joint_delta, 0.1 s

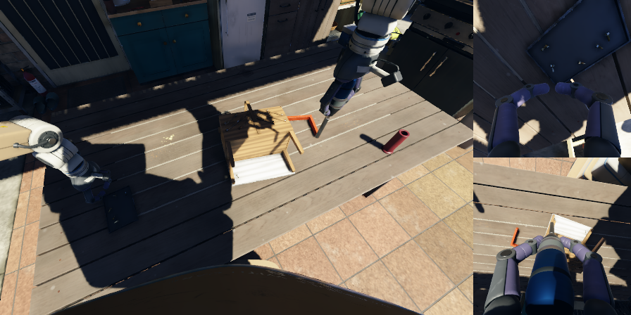R joints 120 15 -125 71 -75 35 22, 477 -241 346, 0 0 -100, -50 87 0, 22, tips 0 -21 145, 0 18 146. L joints 74 47 -114 64 -52 5 104, 393 466 39, 0 1 -100, -99 11 0, 8, tips 0 13 130, 0 -12 131. Torso joints 585. Base. Head 0 55. Camera 91 1 684, 57 0 -82, 0 -100 0

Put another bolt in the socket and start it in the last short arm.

R501500500500499501500485t500522490i500471486 L473520517505543515496502t500501500i500499500 B500500500
